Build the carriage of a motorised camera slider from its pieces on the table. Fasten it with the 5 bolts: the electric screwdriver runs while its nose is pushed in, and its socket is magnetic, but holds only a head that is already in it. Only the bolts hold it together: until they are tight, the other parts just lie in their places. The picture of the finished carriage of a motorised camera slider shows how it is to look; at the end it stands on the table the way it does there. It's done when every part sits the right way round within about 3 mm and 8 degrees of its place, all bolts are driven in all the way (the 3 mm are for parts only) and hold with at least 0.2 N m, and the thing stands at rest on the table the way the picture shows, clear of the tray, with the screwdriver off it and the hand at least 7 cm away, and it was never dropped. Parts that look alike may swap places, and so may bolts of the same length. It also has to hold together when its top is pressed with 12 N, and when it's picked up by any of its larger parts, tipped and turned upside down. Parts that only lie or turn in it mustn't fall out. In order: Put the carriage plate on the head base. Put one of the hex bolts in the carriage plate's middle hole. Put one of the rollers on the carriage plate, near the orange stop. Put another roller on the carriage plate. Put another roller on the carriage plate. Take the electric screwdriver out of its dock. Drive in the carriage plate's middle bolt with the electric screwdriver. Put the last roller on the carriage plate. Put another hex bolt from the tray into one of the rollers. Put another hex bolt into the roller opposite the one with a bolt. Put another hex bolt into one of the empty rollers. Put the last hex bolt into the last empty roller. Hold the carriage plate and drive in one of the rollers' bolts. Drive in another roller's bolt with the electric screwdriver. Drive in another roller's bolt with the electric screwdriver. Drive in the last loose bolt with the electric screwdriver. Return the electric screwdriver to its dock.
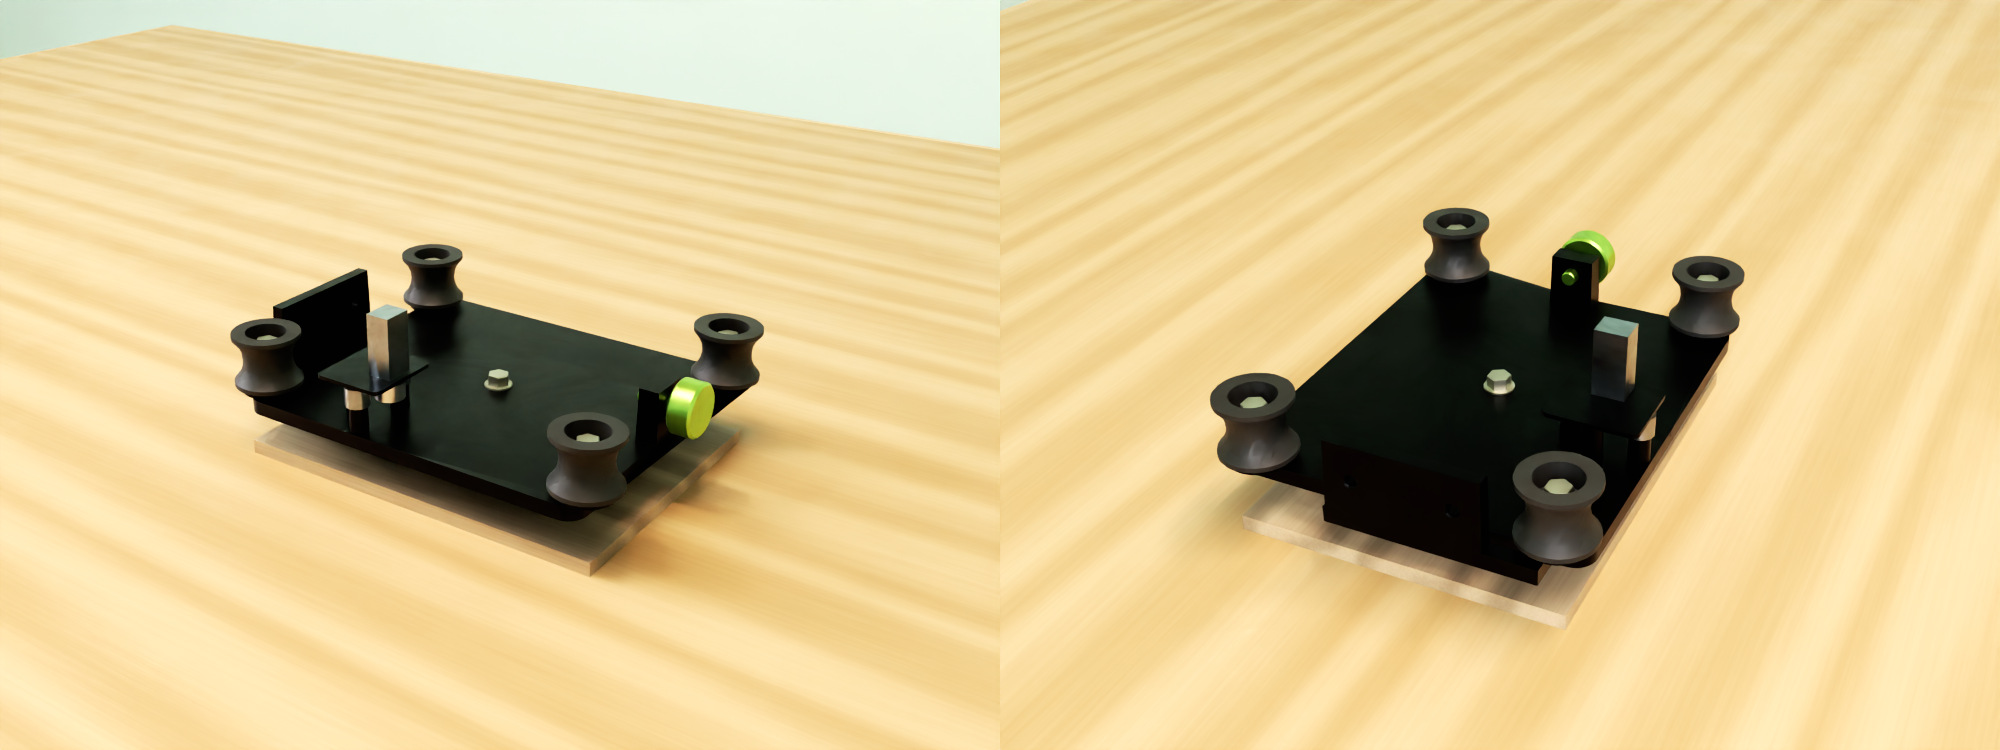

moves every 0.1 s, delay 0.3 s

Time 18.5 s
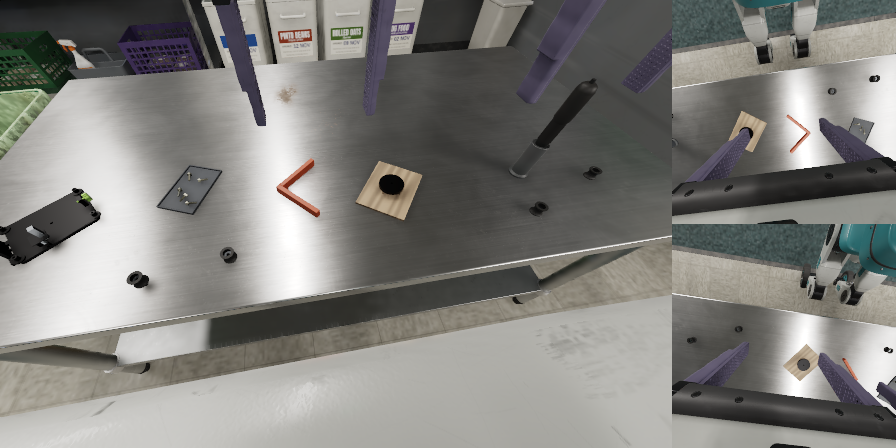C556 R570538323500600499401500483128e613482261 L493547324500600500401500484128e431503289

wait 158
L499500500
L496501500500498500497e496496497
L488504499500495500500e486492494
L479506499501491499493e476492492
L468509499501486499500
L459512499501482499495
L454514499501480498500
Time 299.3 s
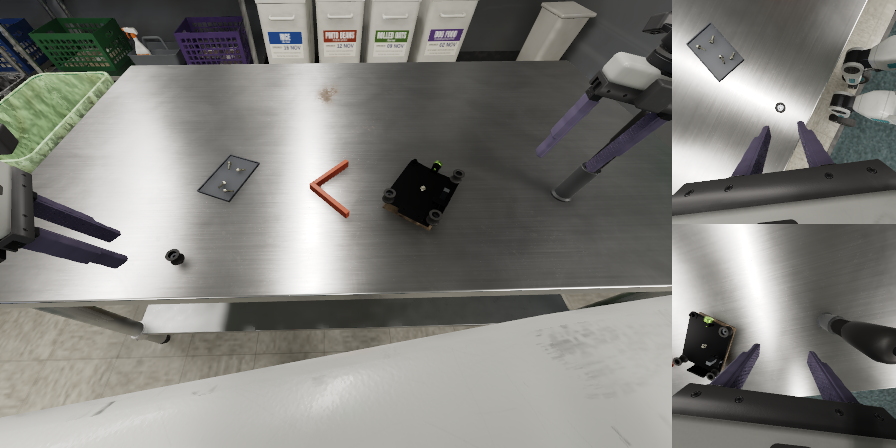C555 R616587349490599501592510463088e628540277 L407596301520597515559500420050e365544222

R517493495499522496500
R511495497500514498500
R506498498500508499500
hold
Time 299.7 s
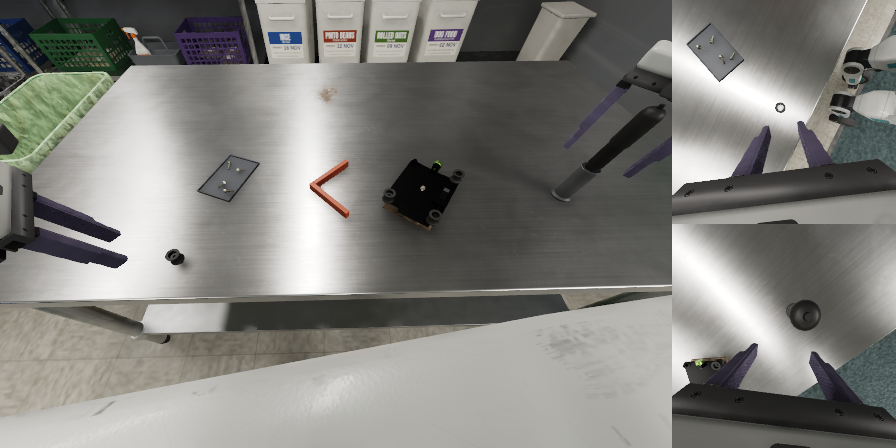C555 R627583346498600501565502424096e630538275 L407595302520597515559500420050e365544222

hold
R500500500
hold
hold
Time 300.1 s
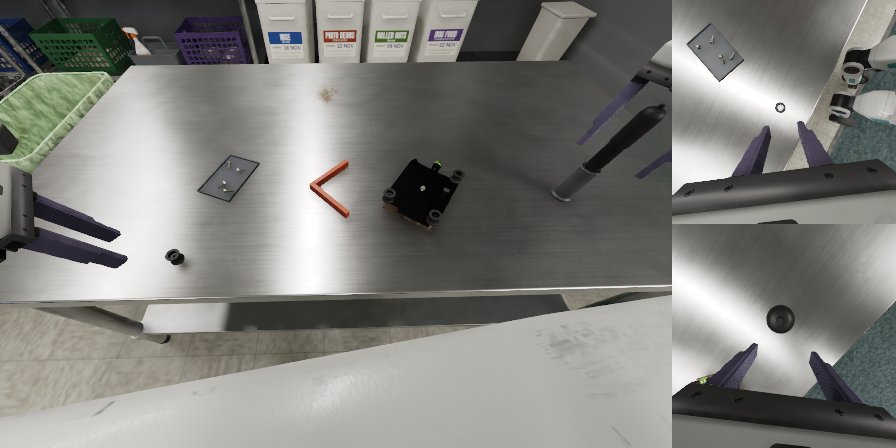C555 R630581346500600501553501415096e630538274 L407596302520597515559500420050e365544222

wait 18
R501500501500500500503
R502501502
R505504505500500500487
R511507511
R516510516500500500471
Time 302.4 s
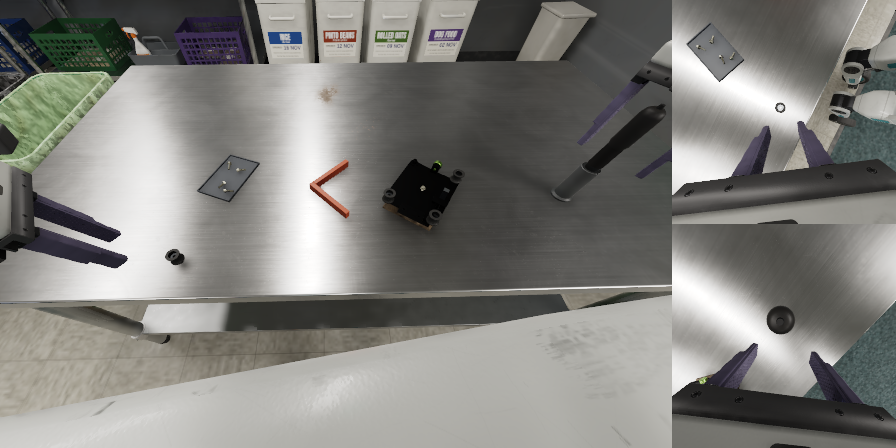C555 R630581346500600501554501416096e630538274 L407596302520597515559500420050e365544222

R519512518
R519513517500500499490
R516513515
R512512511500500499495
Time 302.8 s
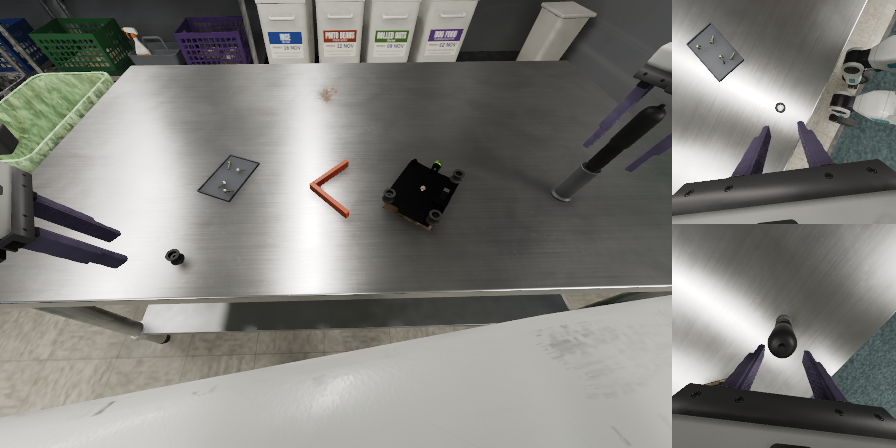C555 R635585351500600501554501416070e628539279 L407596302520597515559500420050e365544222

R507512506
R503509503
R502506501
hold
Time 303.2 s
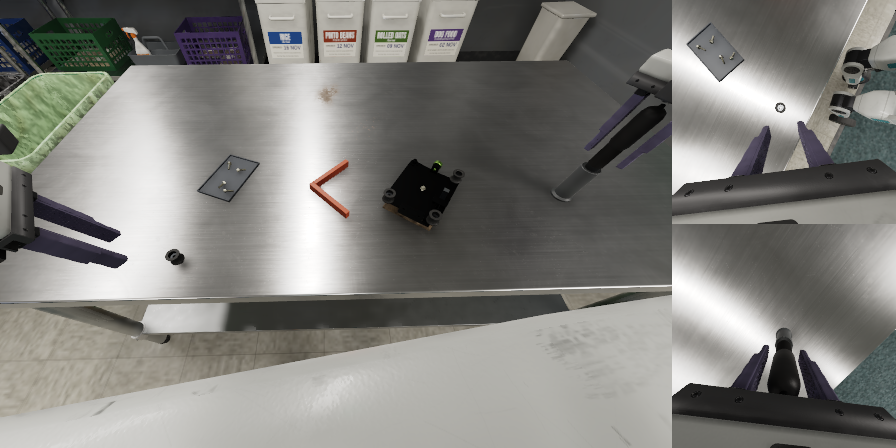C555 R641590357500600500554500416055e623539286 L407596301520597515559500420050e365544222

R500501500
hold
hold
R500500500500500500460
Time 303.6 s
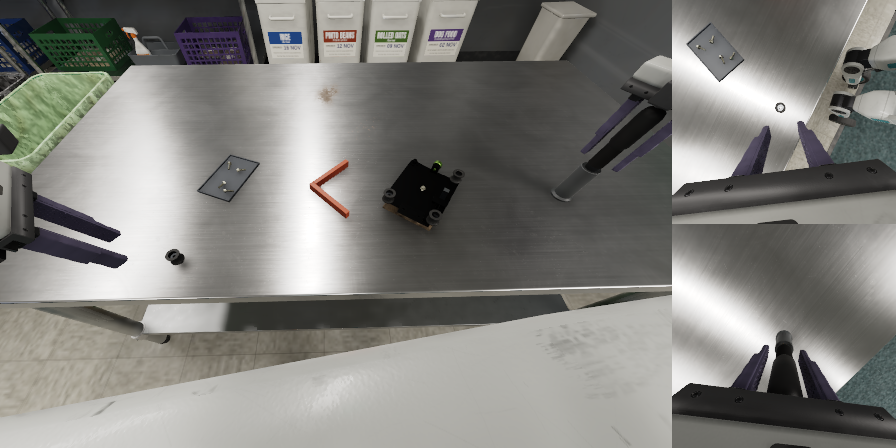C555 R642593357500600500554500416055e622540287 L407596301520597515559500420050e365544222

R500500500500500500460
R500500500500500500460
R500500500500500500460
R500500500501500500490
R500500500501500500490
R500500500500500500490
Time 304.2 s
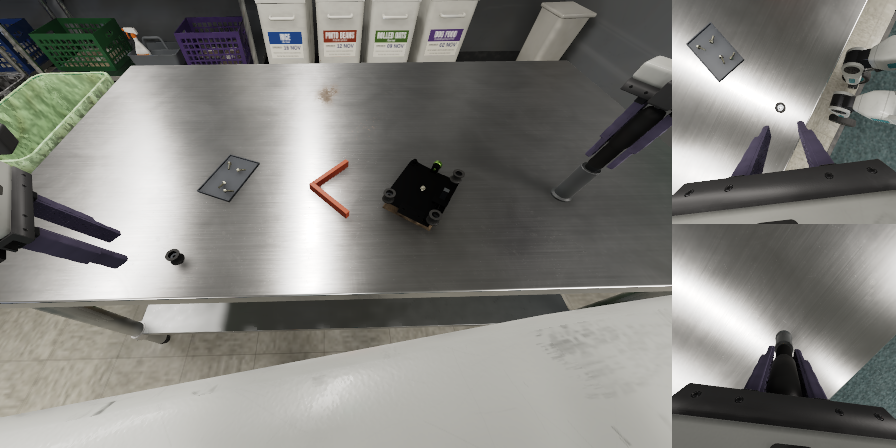C555 R642593357501600500553500416035e622540287 L407596302520597515559500420050e365544222

hold
hold
hold
hold
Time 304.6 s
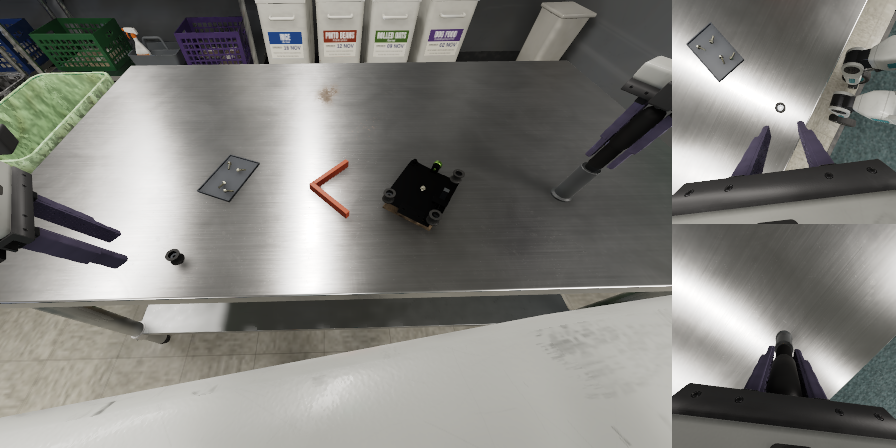C555 R642593357501600501554500416035e623540286 L407596302520597515559500420050e365544222

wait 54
R499499500
R499495500
R499488500
R500480500
R500471500
R500466500
R500463500
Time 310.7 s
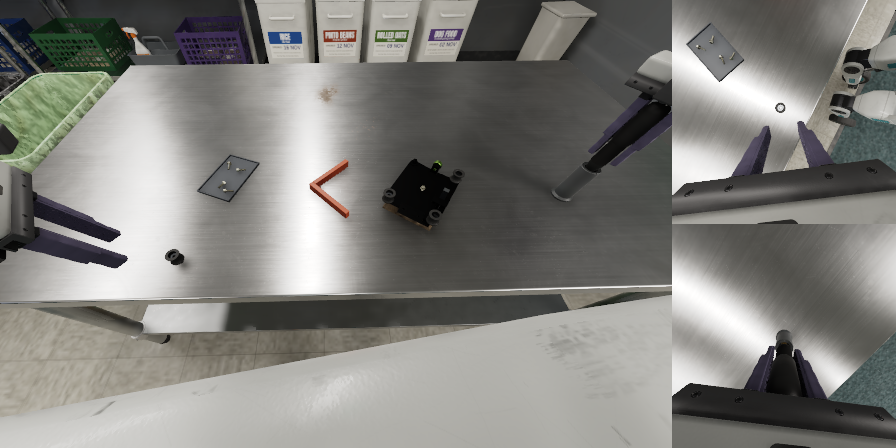C555 R641590357500600501554500416035e622539286 L407595301520597515559500420050e365544222

R497465500500498500500
R491470499500494500500
R482478500500489500500
R471488500500481500500
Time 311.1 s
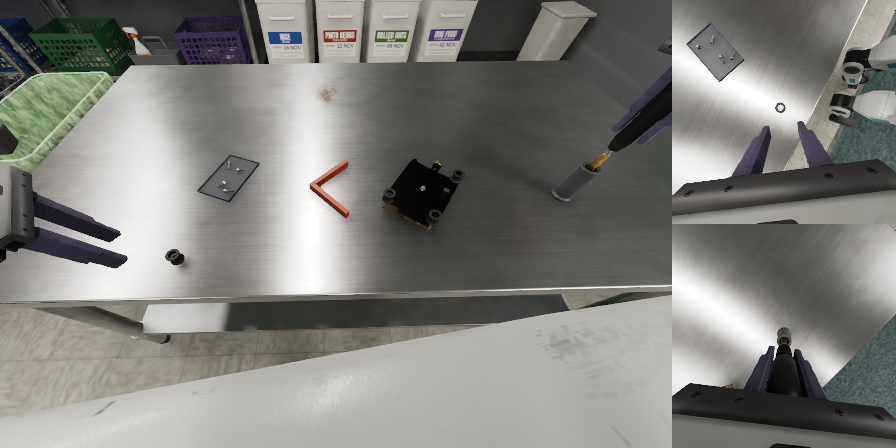C555 R641573357500600501555501416035e620532290 L407596301520597515559500420050e365544222

R462496499500474500500e507503492
R455502497499469500500 Le500503501
R451505497499467501500e505501493
R450506498500466501500 Le500505501
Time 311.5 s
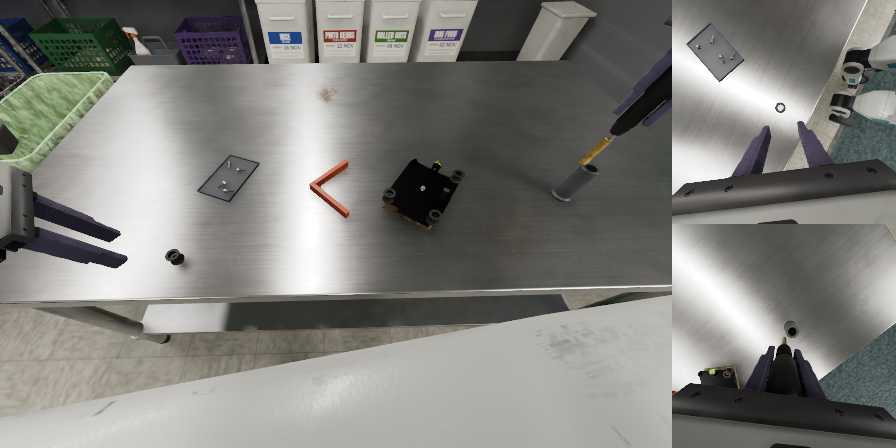C555 R632568357501600501571500430035e620531290 L407596302520597515559500420050e365544222

R450504498500466501500e500498499
R450506497499466501500e498495502 Le500505501
R449504498500466502500
R450506497500466501500
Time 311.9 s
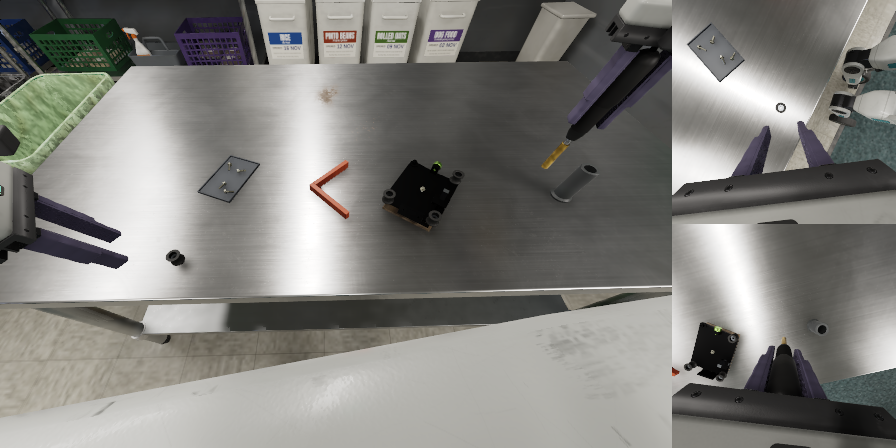C555 R612569354501600502596500471035e621532286 L406595304520597515558500419050e364542225

R449505498500466501500e490498512
R450506497499467500500e489494512
R451505498500467500500
R451505498500467501500
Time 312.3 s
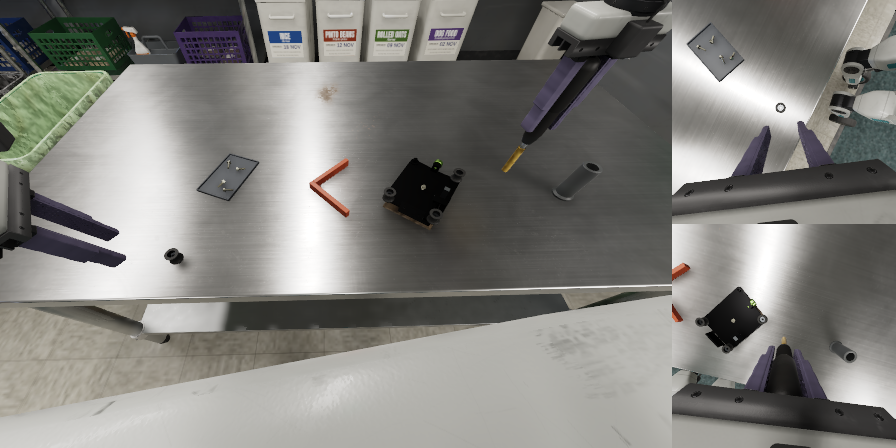C556 R590572354500600501597500523035e620532290 L407595301520597515559500420050e365544222

R452506498500468501500
R456506499500470500500
R464506499500475500500
R475507499500483501500
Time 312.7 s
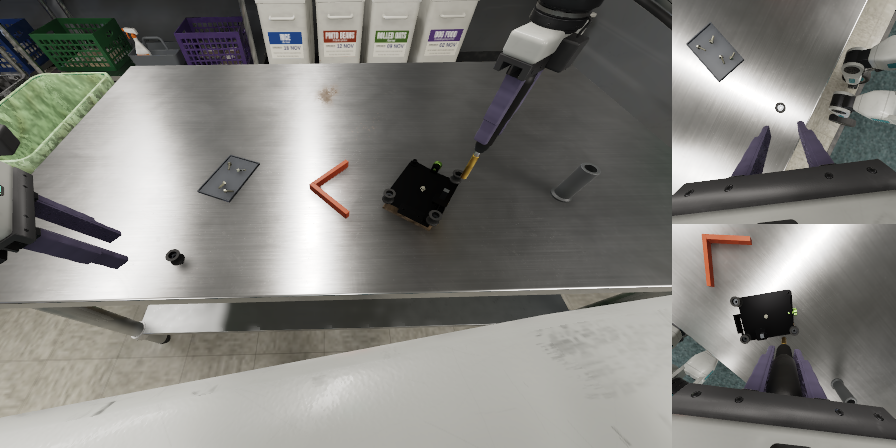C556 R567575352499600501571500570035e612530296 L406594304520597515558500419050e364543225

R486506499500491501500
R494503499500496500500
R499501500500499500500
hold
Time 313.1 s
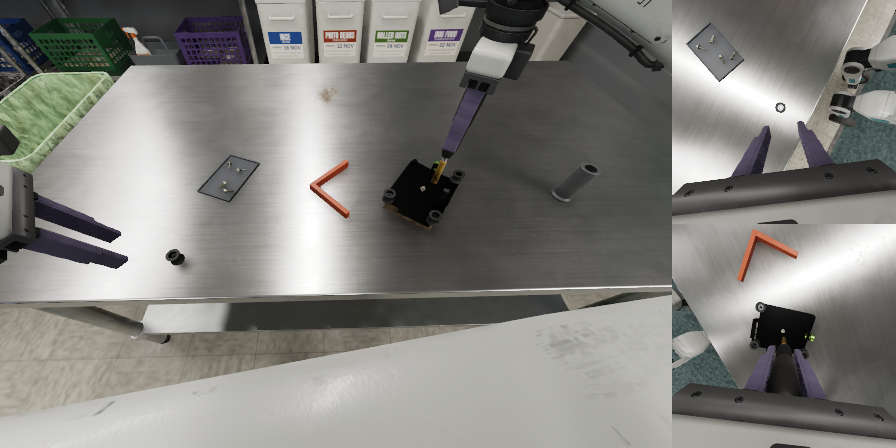C556 R556578352499600500550500587035e607531300 L407594304520597515558500419050e364543225

hold
hold
hold
hold
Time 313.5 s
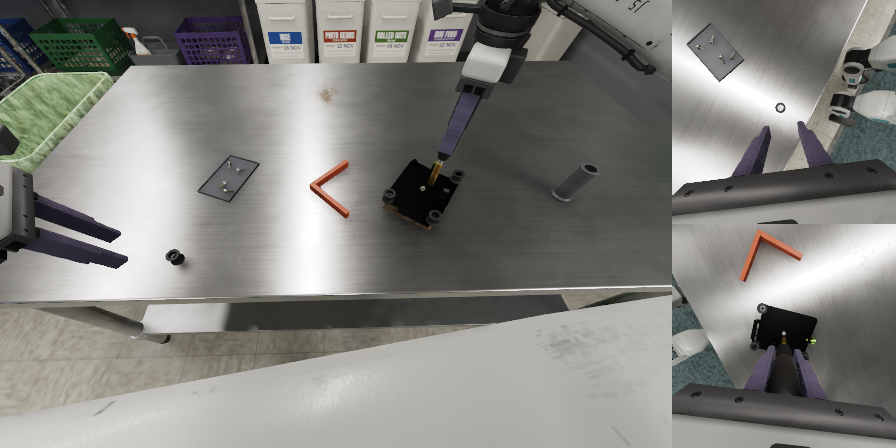C556 R555578352499600500548500588035e606532301 L406594304520597515558500419050e364542225

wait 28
R499499500
R498500500
R496503502
R494506503
R494507503
R495506502
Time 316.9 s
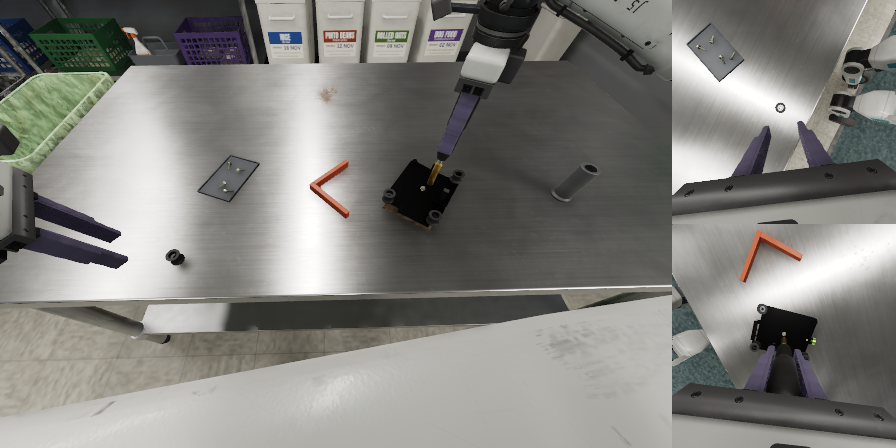C556 R555579352499600500548500588035e606532301 L406594304520597515558500419050e364542225

R497505501
R499503500
R500502499
hold
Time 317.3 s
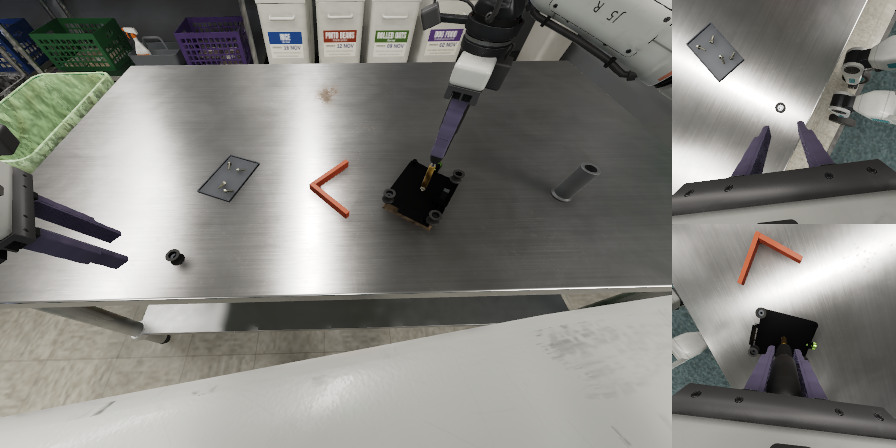C556 R553582353499600500548500588035e604533302 L406594304520597515558500419050e364542225

hold
hold
hold
hold
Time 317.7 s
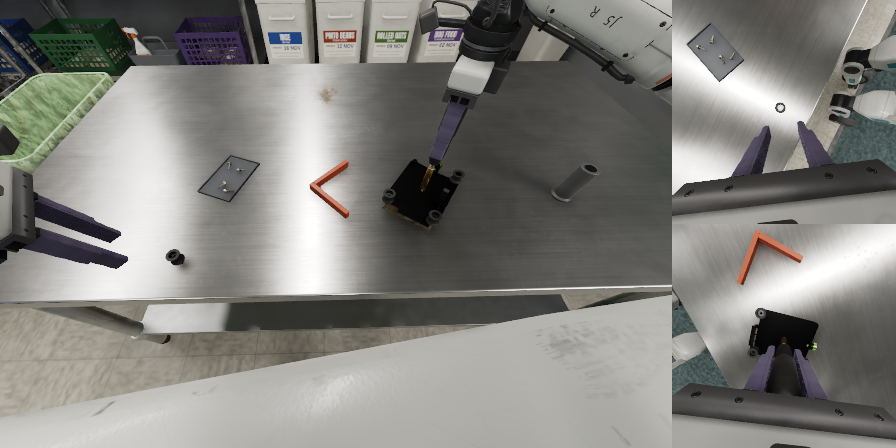C555 R553583353499600501548500588035e604534302 L406594304520597515558500419050e364543225

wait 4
R500501500
R500503500
R500504500
R500505500
hold
R500504500
hold
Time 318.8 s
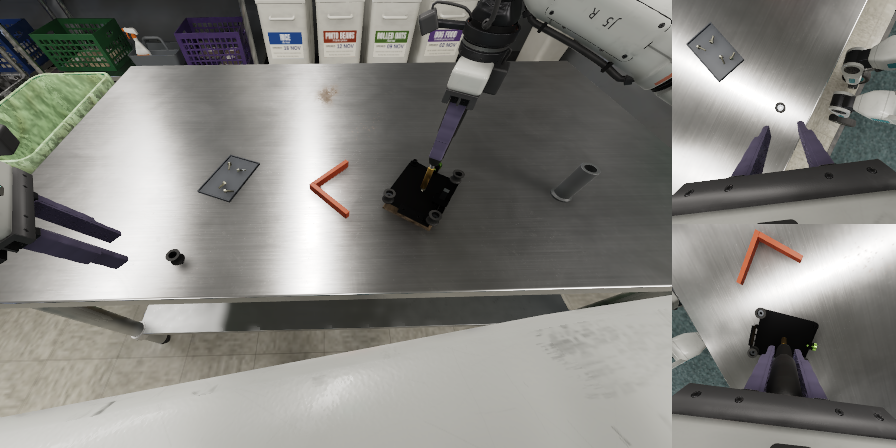C555 R553583353499600501548500588035e604534302 L406594304520597515558500419050e364543225

hold
hold
R500501500
hold
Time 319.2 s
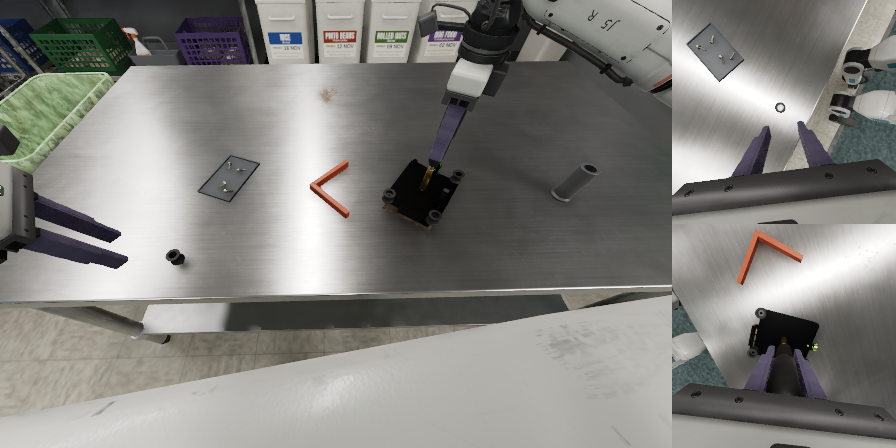C555 R553584353499600501548500588035e604534302 L406594304520597515558500419050e364543225

hold
R500500500
hold
R500499500
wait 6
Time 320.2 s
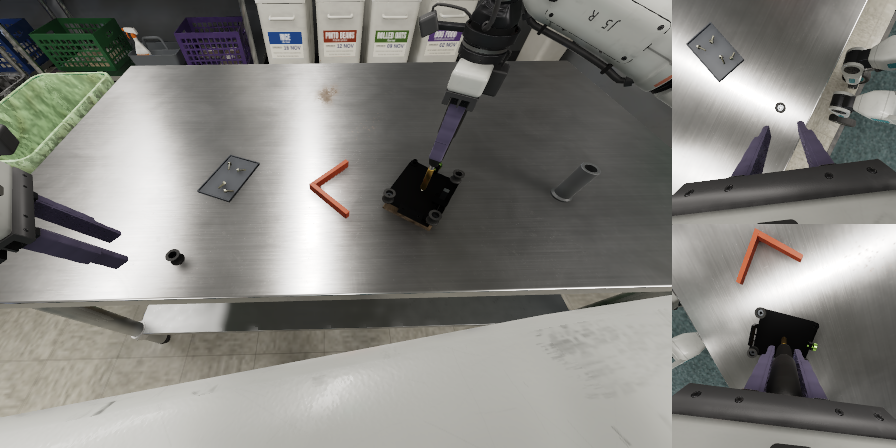C556 R553584353499600500548500588035e605534302 L406594304520597515558500419050e364542225

hold
R500500500
R500504500
R500507500
R500508500
R500507500
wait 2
R500506500
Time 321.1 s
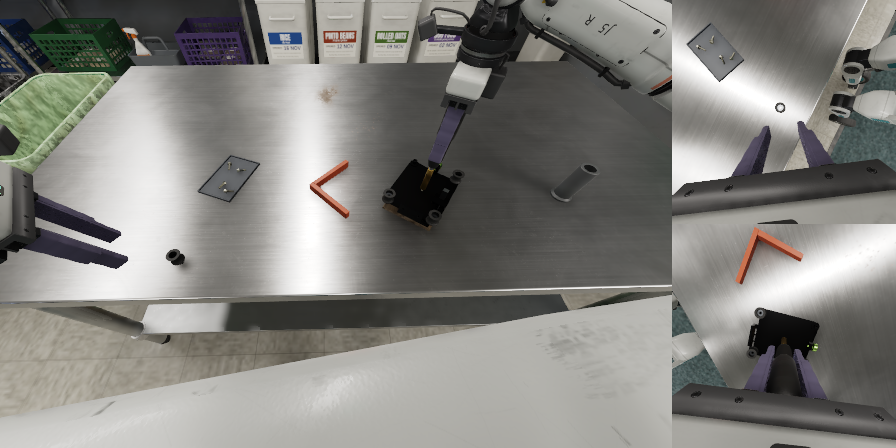C555 R553585353499600501548500588035e605535302 L406594304520597515558500419050e364543225

hold
R500506500
hold
R500506500
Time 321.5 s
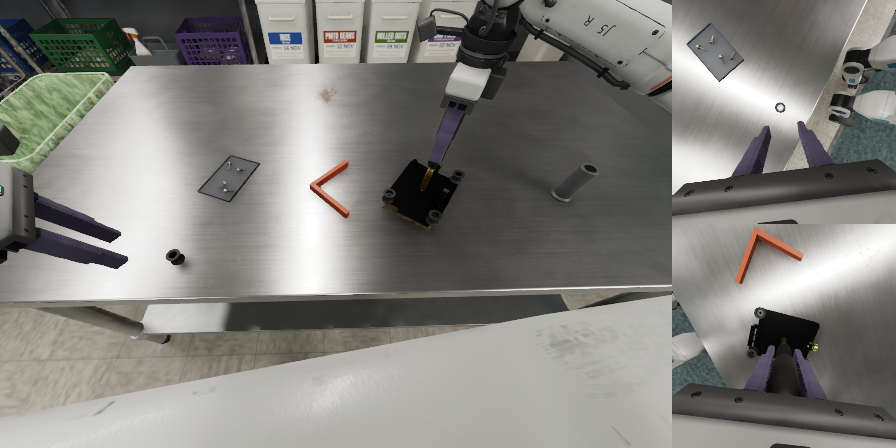C555 R553585353499600501548500588035e605535302 L406594304520597515558500419050e364543225

R500507500
hold
hold
hold
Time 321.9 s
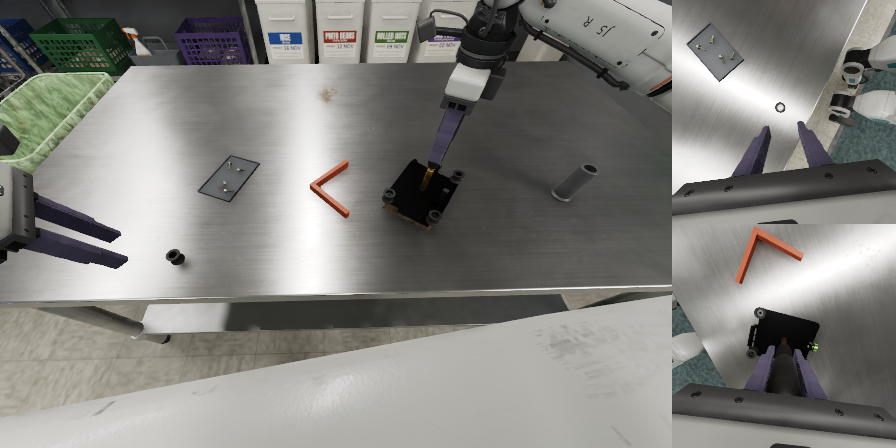C555 R553585353499600501548500588035e605535302 L406594304520597515558500419050e364543225

R500507500
hold
hold
R500507500
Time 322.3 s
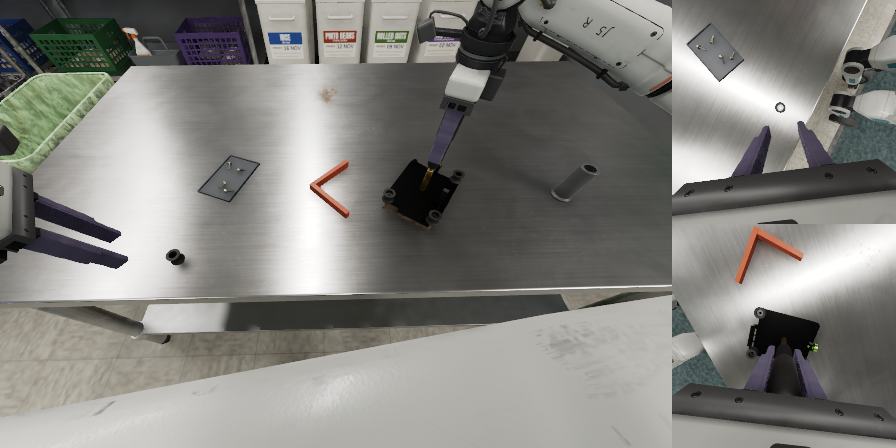C555 R553586353499600501548500588035e605535302 L406594304520597515558500419050e364543225

hold
hold
R500507500
hold
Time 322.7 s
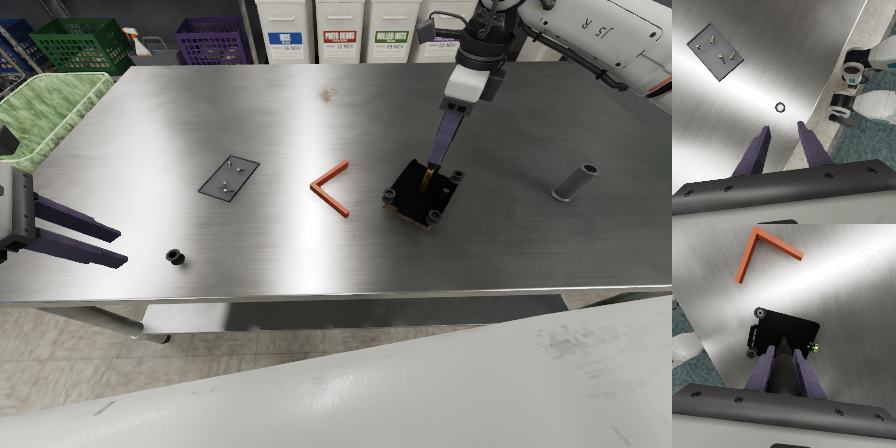C555 R553586353499600501548500588035e605535302 L406594304520597515558500419050e364543225

hold
hold
hold
hold
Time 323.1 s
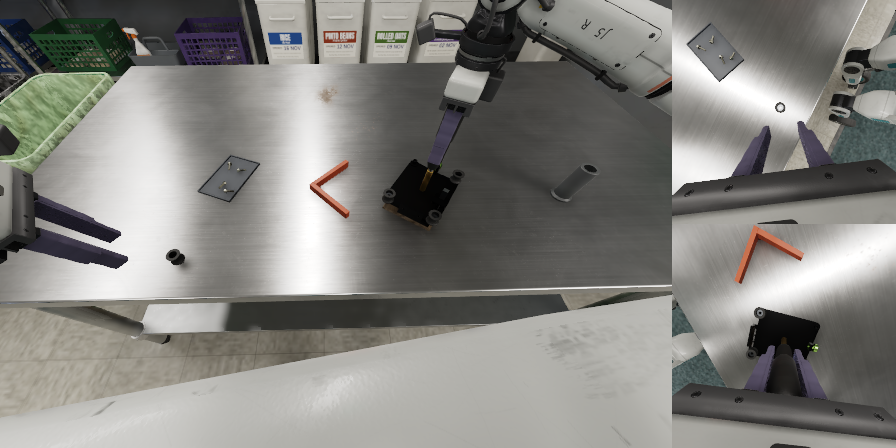C555 R553586353499600501548500588035e605535302 L406594304520597515558500419050e364543225

R500507500
hold
hold
hold
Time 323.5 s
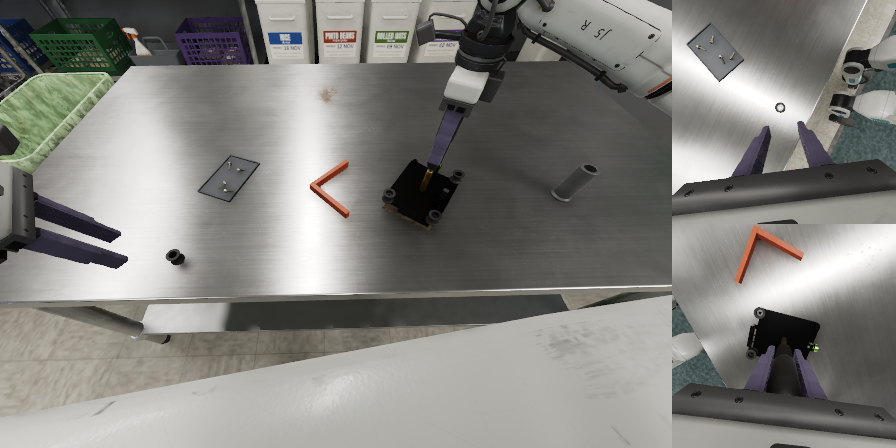C555 R553586353499600500548500588035e605535302 L406594304520597515558500419050e364543225

hold
hold
hold
hold
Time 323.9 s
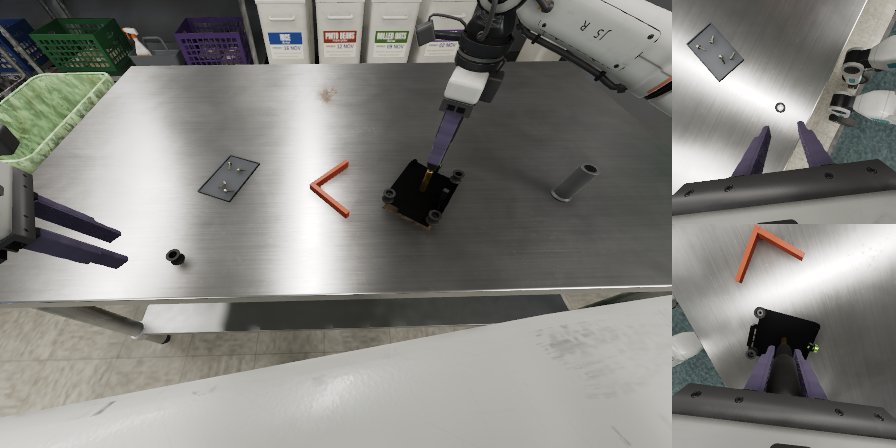C555 R553586353499600500548500588035e605535302 L406594304520597515558500419050e364543225

hold
Re498519500
hold
hold
R501502500
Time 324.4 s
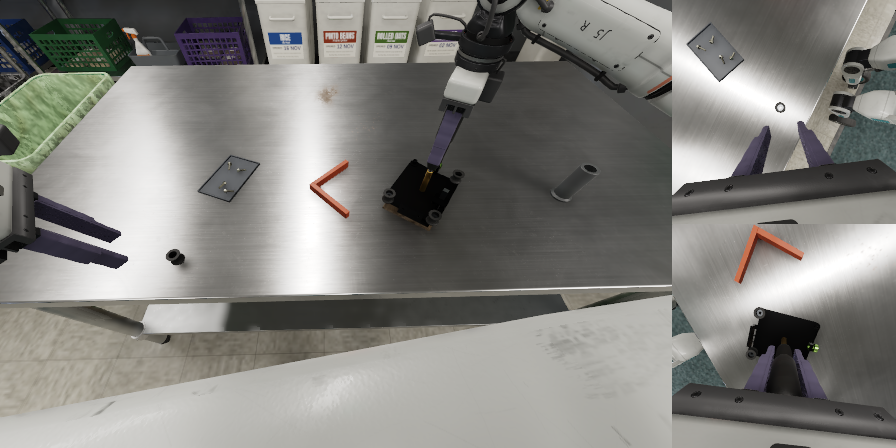C555 R553586353499600500548500588035e605535302 L406594304520597515558500419050e364543225

R501485500e502484500
R501470500e502470500
R500472500e501474500 Le500501500
R500484499
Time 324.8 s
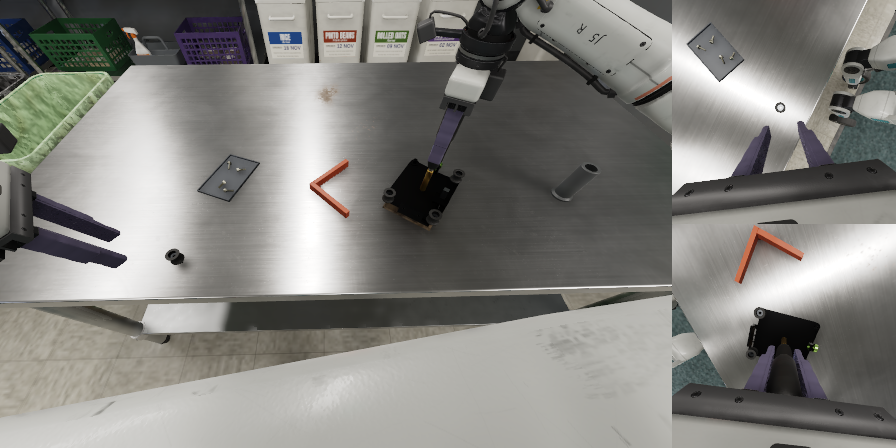C555 R552587354499600500546500589035e604540304 L407595302520597515559500420050e366544222

R500495500e500493499
R500495501 Le500499500
hold
hold
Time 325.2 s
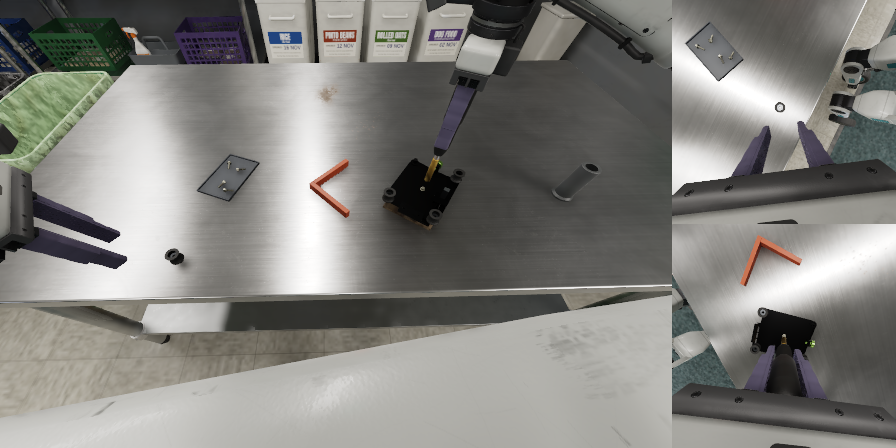C555 R552577354499600500546500589035e604531304 L407595302520597515559500420050e366544222

hold
hold
hold
hold
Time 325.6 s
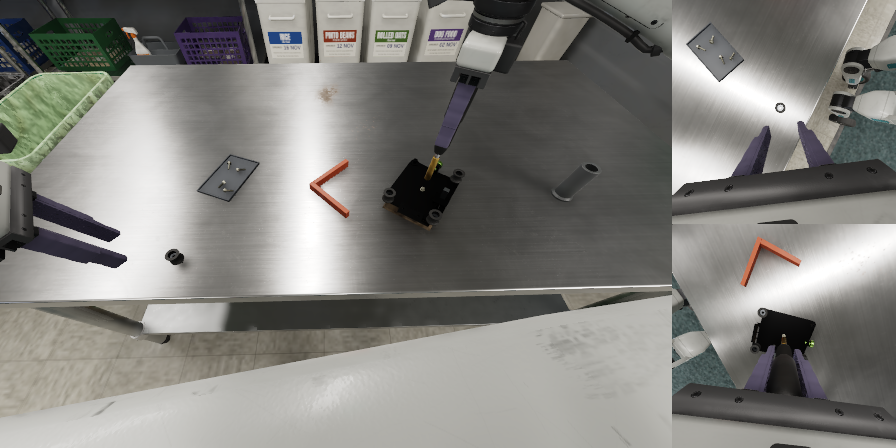C555 R552577354499600500546500589035e604529303 L407595302520597515559500420050e366544222

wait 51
R500499499
R500498498 L501501501
R500497492 L504506503501501499505
R500496483 L508512507502502497500
R500494472 L513519511503503495511
R500492462 L518525516504504494500
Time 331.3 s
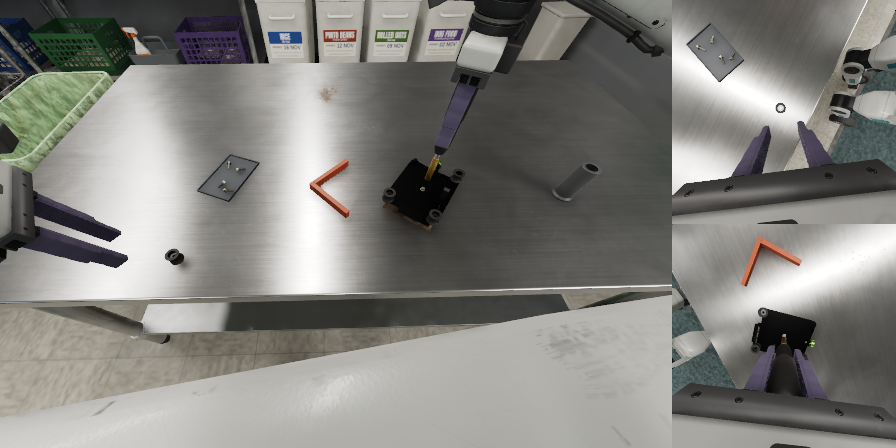C555 R552577352499600500546500589035e605529303 L408596302521597516559500419050e366545223

R500491454 L519526516504503494505
R500490451 L515522513504503495500
R500489452 L510514508503502497500
R501490453 L505507505502501498500
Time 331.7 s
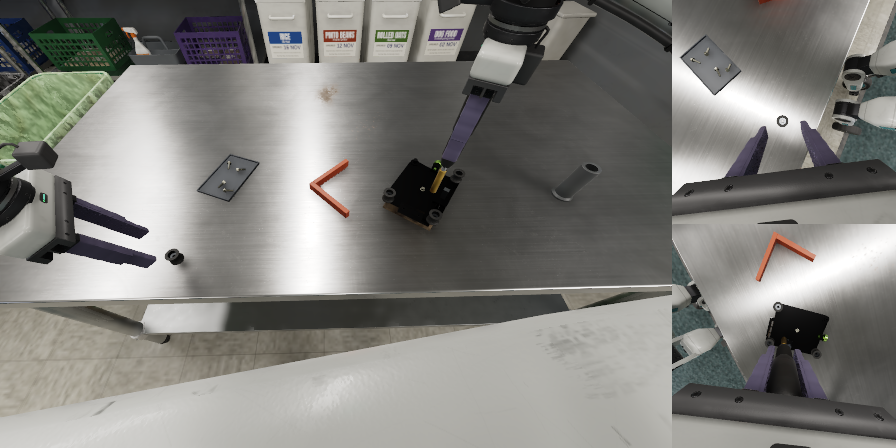C555 R553575339499600501546499589035e610529299 L414605308528594518555500417066e366548224

R501492459
R500493468 L500500500
R500495479
R500497489 L500500500
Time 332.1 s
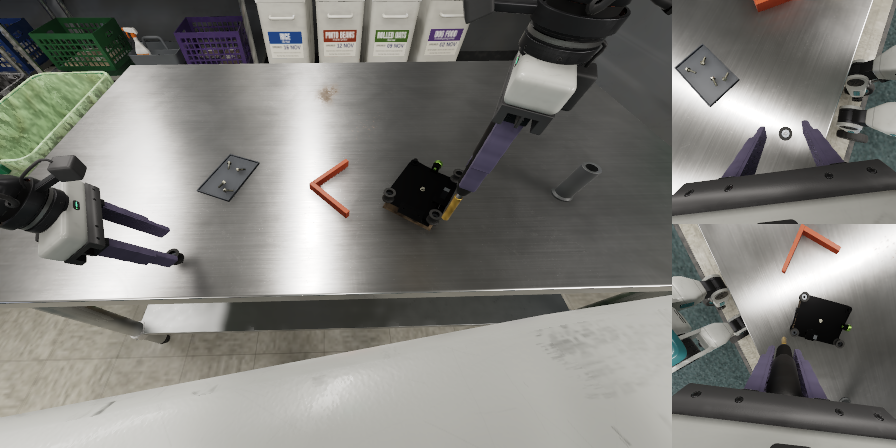C555 R553571319499600501546499589035e618528292 L417610311533592521553500415066e367552226

R499498496
hold
hold
R500499500
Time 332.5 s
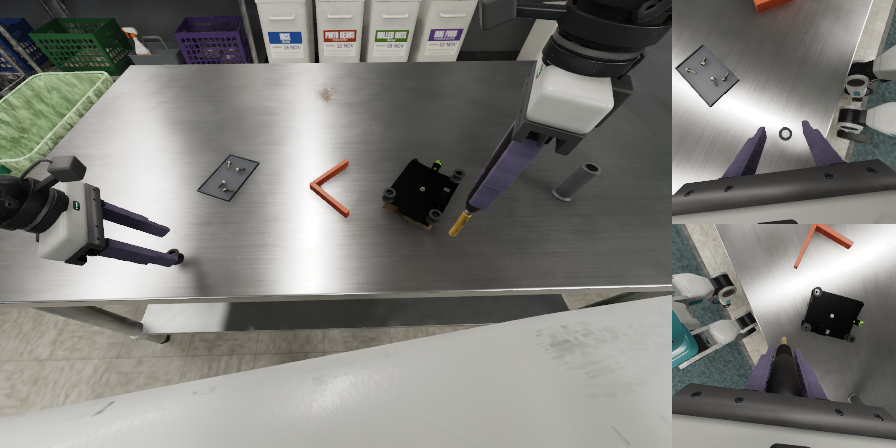C555 R553569311499600500546500589035e620527289 L417610311533592521553501415066e367552226

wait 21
L500500500500500500494
L500501500
L499502499500500500481
L499506499
L499511499
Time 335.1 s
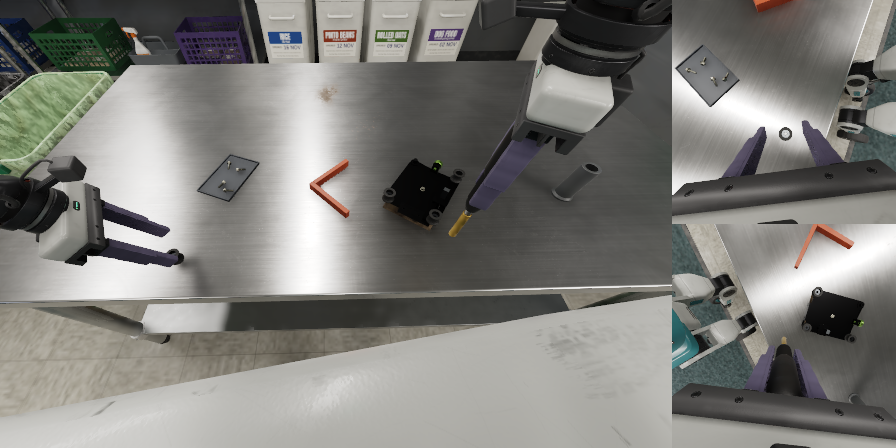C555 R553569311499600500546500589035e620527289 L417610311533592521553501415060e367552226

L499515499
L499517499
L500514500
L500510499500500500503
